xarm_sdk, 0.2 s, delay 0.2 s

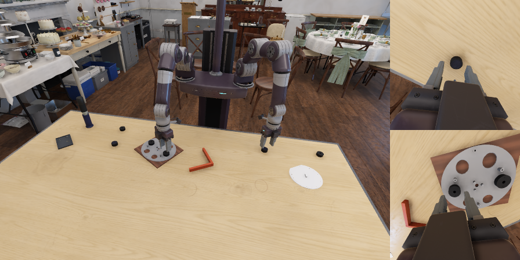R 521 -186 67, 0 1 -100, -55 -84 0, 44. L 362 356 51, 0 0 -100, 48 -88 0, 52. Base. Camera 1291 119 782, -79 -15 -59, -20 98 2
right.set_servo_cartesian([520.7, -186.1, 66.9, -179.8, 0.4, -33.3])
right.set_gripper_position(394)
left.set_servo_cartesian([362.2, 356.0, 51.3, -179.8, -0.1, 28.5])
left.set_gripper_position(469)
base.move(0.0, 0.0, 0.0)

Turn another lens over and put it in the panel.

right.set_servo_cartesian([521.5, -185.4, 75.0, -179.9, 0.6, -33.3])
left.set_servo_cartesian([362.3, 356.0, 51.2, -179.8, -0.1, 28.5])
